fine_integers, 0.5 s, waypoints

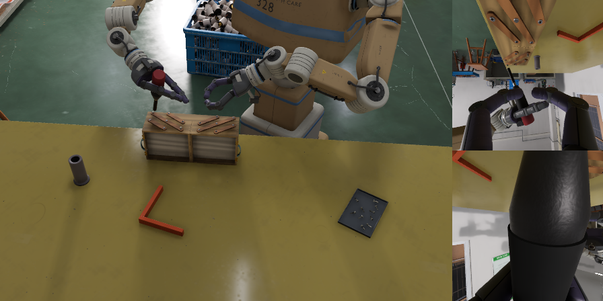R 565 -75 1025, 18 91 -37, -96 24 12, 0, tips 0 24 143, 0 31 158. L 475 -35 988, 55 -66 -50, 77 64 0, 12, tips 0 14 130, 0 -14 130. Base. Camera 1282 576 1781, -60 -39 -70, -56 83 1
56490,-7454,102462,-12131,16992,9628,0,0,2369,14275,0,3055,15758,47531,-3538,98817,9065,19398,-5242,1187,0,1421,13006,0,-1426,13049,0,0,0

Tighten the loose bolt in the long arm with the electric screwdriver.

56950,-5633,104608,-9842,15899,8520,0,300,6007,10482,-300,-3063,13558,47529,-3557,98812,9071,19401,-5228,1159,0,1373,12989,0,-1343,13034,0,6,-2
